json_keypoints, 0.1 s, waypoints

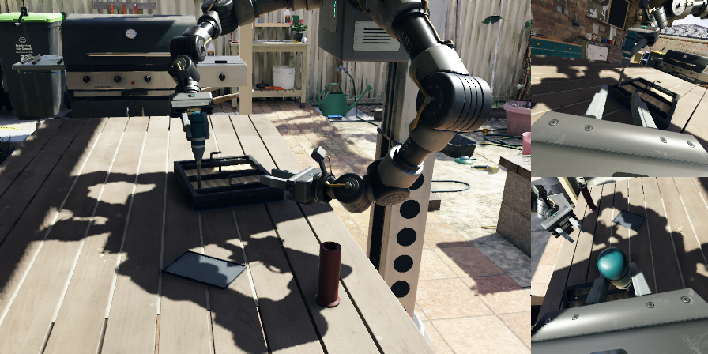R 491 174 195, -21 74 -64, 96 27 0, 36. L 312 323 131, 81 -58 -2, -58 -81 1, 40. Base. Camera 407 1458 543, -7 -94 -34, -100 7 2
{"right": {"points": [515.3, 85.9, 271.7, 463.7, 166.9, 194.6, 517.6, 182.0, 194.6]}, "left": {"points": [214.8, 392.7, 133.6, 294.8, 298.4, 131.3, 330.0, 347.6, 131.0]}, "base": [0.0, 0.0, 0.000]}

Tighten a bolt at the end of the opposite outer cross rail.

{"right": {"points": [515.1, 85.3, 272.4, 468.1, 167.6, 195.3, 512.9, 180.0, 195.2]}, "left": {"points": [214.6, 392.3, 133.0, 294.6, 297.9, 131.1, 329.8, 347.1, 131.1]}, "base": [0.1, 0.1, -0.001]}
